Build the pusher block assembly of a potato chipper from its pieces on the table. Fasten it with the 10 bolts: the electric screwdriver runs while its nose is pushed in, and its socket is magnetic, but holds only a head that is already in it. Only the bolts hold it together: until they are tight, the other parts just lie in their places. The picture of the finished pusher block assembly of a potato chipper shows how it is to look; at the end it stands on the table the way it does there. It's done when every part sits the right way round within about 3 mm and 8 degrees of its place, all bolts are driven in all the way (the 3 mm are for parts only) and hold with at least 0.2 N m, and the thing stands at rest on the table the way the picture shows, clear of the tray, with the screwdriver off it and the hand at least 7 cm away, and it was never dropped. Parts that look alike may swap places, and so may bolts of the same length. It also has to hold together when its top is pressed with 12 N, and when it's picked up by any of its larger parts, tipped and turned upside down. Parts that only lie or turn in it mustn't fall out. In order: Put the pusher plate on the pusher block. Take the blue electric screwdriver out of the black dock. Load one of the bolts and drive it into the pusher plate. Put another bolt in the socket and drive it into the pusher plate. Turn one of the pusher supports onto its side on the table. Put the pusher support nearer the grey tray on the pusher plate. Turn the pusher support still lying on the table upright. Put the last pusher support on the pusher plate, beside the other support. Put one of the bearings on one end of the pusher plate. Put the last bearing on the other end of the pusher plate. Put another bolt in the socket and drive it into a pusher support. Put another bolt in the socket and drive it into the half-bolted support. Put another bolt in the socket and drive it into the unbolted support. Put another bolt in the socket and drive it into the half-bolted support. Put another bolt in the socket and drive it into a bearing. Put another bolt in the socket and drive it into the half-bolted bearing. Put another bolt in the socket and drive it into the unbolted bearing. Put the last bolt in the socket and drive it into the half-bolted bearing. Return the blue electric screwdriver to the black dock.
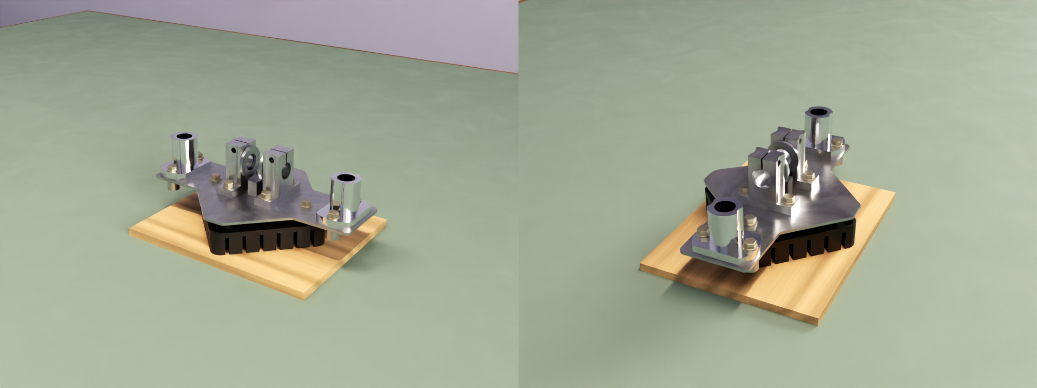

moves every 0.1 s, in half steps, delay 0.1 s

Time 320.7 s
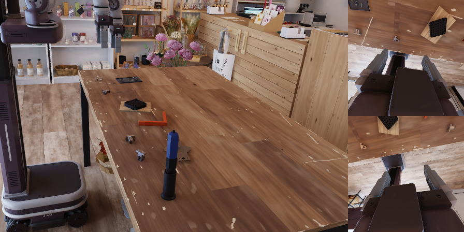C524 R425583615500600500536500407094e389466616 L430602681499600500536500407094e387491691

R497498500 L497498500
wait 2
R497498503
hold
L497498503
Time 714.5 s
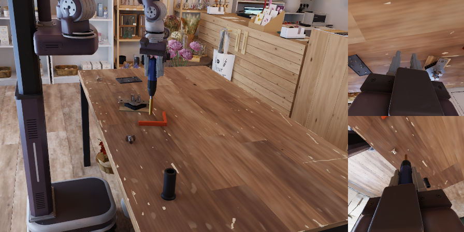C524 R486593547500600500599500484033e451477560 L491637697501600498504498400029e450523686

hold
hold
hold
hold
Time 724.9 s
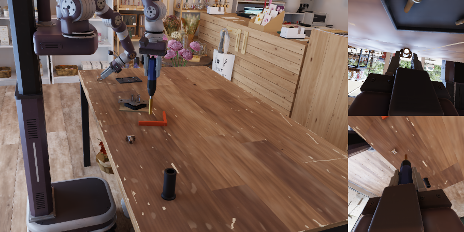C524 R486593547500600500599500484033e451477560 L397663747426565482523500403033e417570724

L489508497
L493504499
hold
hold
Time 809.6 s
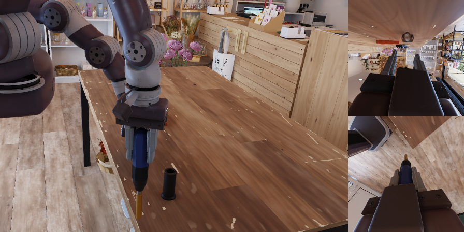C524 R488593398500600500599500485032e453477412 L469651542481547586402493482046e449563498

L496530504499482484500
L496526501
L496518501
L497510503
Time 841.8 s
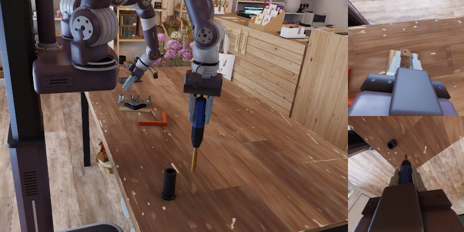C524 R523593451500600500599500485032e487477464 L448639646442581497495500600029e463529626

L497488500
hold
hold
hold
L499498499
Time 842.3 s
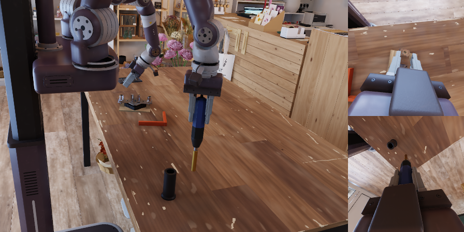C524 R523593451500600500599500485032e487477464 L448638646442581497495500600029e463528626

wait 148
B500503500
B499509500
B499516500
B498524500
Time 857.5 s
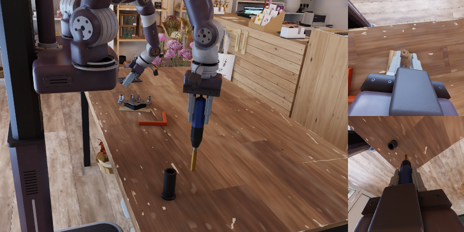C524 R522593453500600501599500485032e486477467 L446637649441581497495500600029e461528629

B498532499
B497539499
B497545500
B497550500
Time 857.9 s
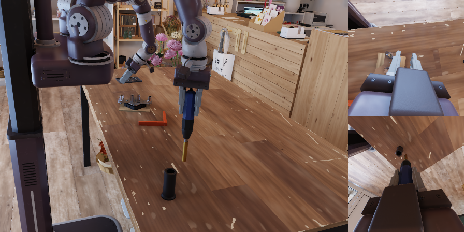C524 R515593468500600500599500485032e479477481 L439638663442581497495500600029e455528643

B496556499
B495560499
B495565499
B496568499
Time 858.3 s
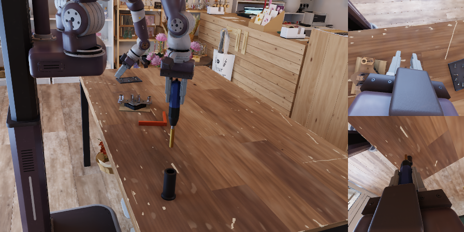C524 R504593490500600500599500484032e468477504 L429637686442581497495500600029e444528666

B495570499
B495573499
B495573499
B495573499
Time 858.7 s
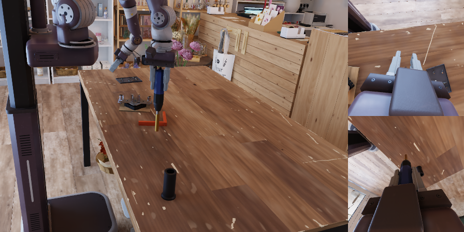C524 R490593518500600500599500484032e455477531 L416638714442581497496500600029e431528694

B495573499
B495571499
B495568500
B495565500
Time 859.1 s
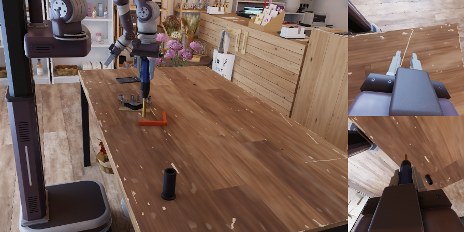C524 R477593546500600500599500484032e442477559 L403638742442581497496500600029e419528721

B496562499
B496557499
B496551499
B497545499
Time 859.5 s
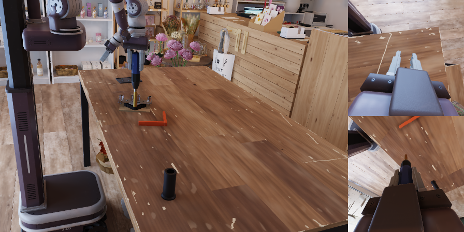C524 R466593568500600500599500484032e431477581 L393638764442581497496500600029e408528744

B498539500
B498533500
B498526500
B498518500
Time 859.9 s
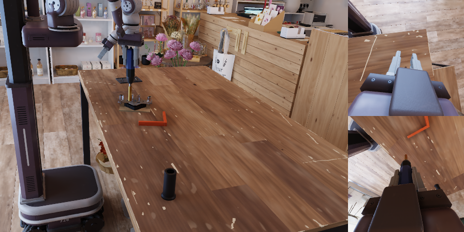C524 R461593581500600500599500484032e425477594 L387638777442581497496500600029e403528757

B499510500
hold
hold
hold
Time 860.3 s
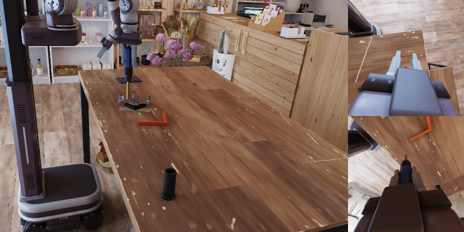C524 R459593583500600500599500484032e424477596 L386638779442581498496500600029e401528759

hold
hold
hold
hold
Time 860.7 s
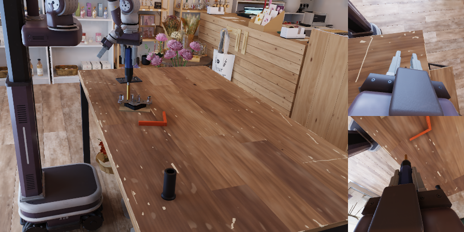C524 R459593583500600500599500484032e424477596 L386638779442581498496500600029e401528759

hold
hold
hold
hold
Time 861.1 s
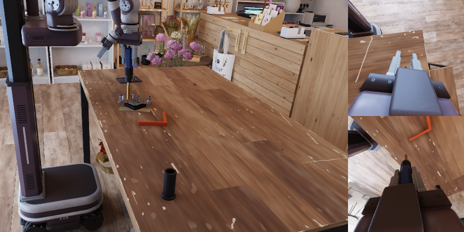C524 R459593583500600500599500484032e424477596 L386638779442581498496500600029e401528759

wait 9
R499496504 L501498499500506500480
R501496513 L506500497499518501500
R504496530 L514500497497536506500
R510494550 L524500499494556508500
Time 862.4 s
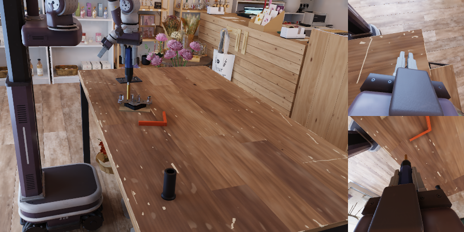C524 R460593585500600500599500484032e424477598 L387638779441581502505501600008e404528756

R511492568 L534502497491572511500
R510490581 L542502494489578511500
R507490586 L545502492489578511500
R508490591 L544502490489580511500
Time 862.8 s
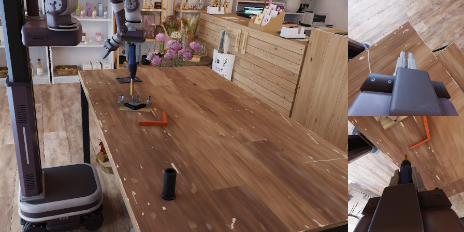C524 R463592600500600499599500484032e425476607 L395638778443577528554510584008e412528747

R510488592 L544504490487580510500
R513488595 L547504490486578511500
R515490595 L550506487484578513500
R518492595 L552508485484578513500
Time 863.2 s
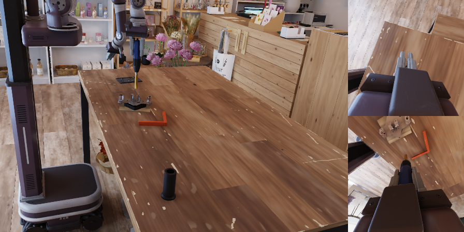C524 R465590619500600499599500484032e426476617 L405639776459577550590523538008e417528738

R517492593 L557508483486576511500
R517492596 L558504479484578510500
R514494593 L561502479484578510500
R515494592 L562506478484578510500
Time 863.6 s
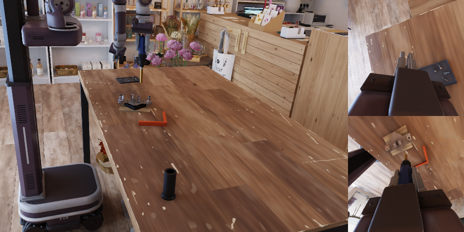C524 R470590640500600499599500484032e428478627 L418641772484580557593532481008e418526734

R514492591 L561508476486578508500
R511490591 L564506476489578508500
R513488592 L565504475490580507500
R514488591 L565504472492580506500
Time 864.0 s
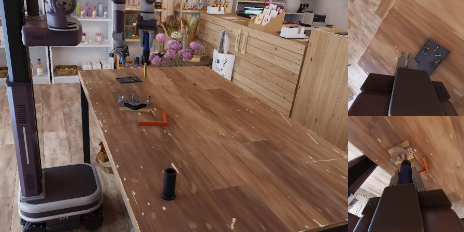C524 R473589659500600499599500484032e430482637 L432643767510585551563534431008e417525733

R515490583 L565504469494580506500
R515492575 L568504469499580507500
R511494559 L564502470503580506500
R506492540 L561500473504576504500
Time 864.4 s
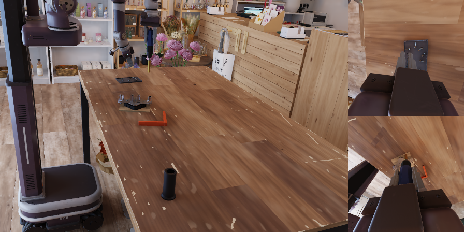C524 R476587676500600499599500484032e432487645 L446644761531588536512534407008e416525734

R503492525 L551502477506564503500
R500494514 L534506486504546501500
R500496508 L517514492494528511500
L501522496480510537500
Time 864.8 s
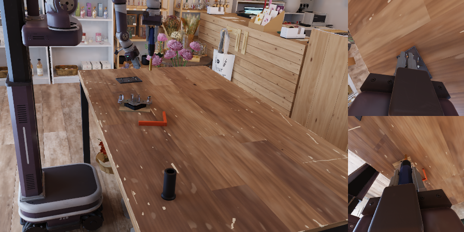C524 R477587681500600500599500484032e432489647 L455646756540589523471536411008e416528735

R501496501 L489528494472502554500
L486528489466500559500
L486524491474498548500
L493518493486498525500
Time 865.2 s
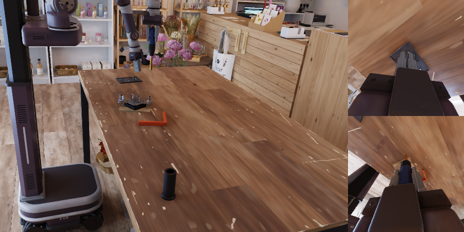C524 R478587682500600500599500484032e432489648 L453652755505600503461505408008e420536737

L496514496
L497512497
L497510500
hold
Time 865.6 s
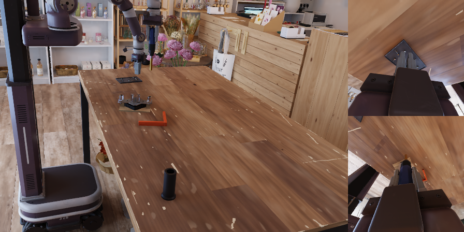C524 R477587682500600500599500484032e432489648 L453656755499600499461499408008e420540737

hold
hold
hold
hold
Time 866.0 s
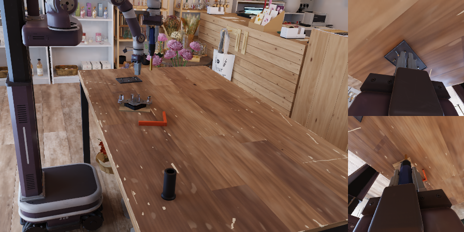C524 R478587682500600500599500484032e432489648 L453656755499600499462499408008e420540737

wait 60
L496500499
L494502500
L490508504
L483516506
L479522507501502499500
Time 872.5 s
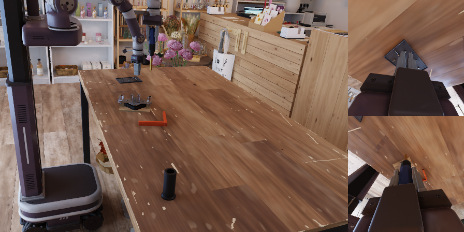C524 R478587682500600500599500484032e432489648 L452658756499600499462499408008e419542738

L477524508
L483524508
L487522504
R497496497 L493518501
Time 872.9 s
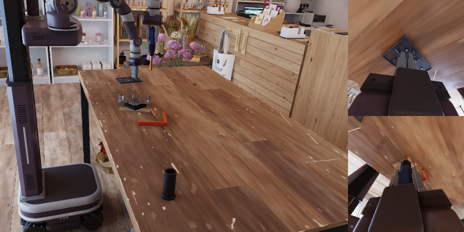C524 R477587682500600500599500484032e432489648 L448664757499600499461499408008e418546740

L499512499
L500508497
L499504499
L499502499
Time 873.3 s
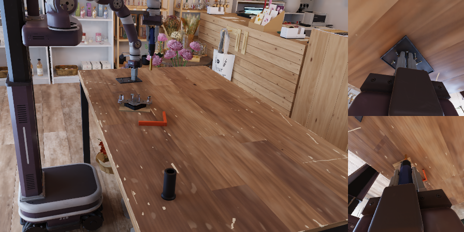C524 R477587682500600500599500484032e432489648 L448667758499600500461499408008e418549740

hold
hold
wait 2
L499498499500500500491
hold
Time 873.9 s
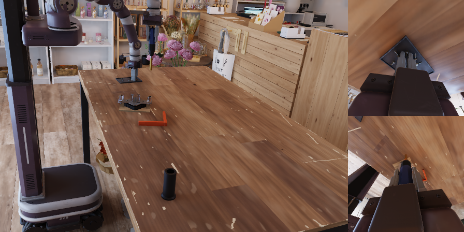C524 R477587682500600500599500484032e432489648 L448667758499600500461499408003e418549740

hold
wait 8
L499496499
L499490499
L497484500
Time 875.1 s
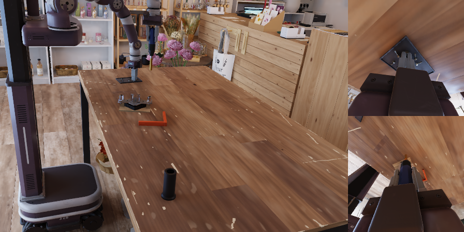C524 R477587682500600500599500484032e432489648 L448666758499600500461499408003e418548740

L497480500
L499476499
L500470497
L503468497503500494500
